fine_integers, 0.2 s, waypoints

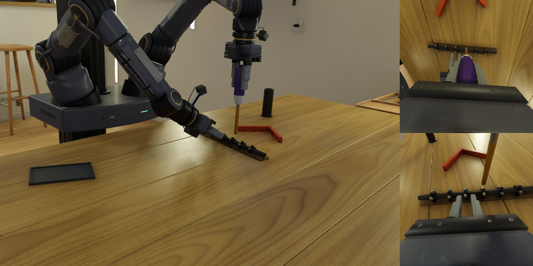R 514 85 32, 14 83 -53, 99 -16 0, 20. L 564 117 196, -1 -1 -100, 99 -16 -1, 31. Base. Camera 1265 -798 397, -65 70 -30, 72 69 5
51358,8492,3238,-17619,-14981,-9730,2004,56421,11708,19562,-23943,-20316,161,3144,0,0,0

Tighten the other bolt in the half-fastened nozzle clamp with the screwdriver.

51374,9340,2638,-17578,-14924,-9821,2004,56265,11004,19762,-24083,-20232,143,0,-47,-59,-1
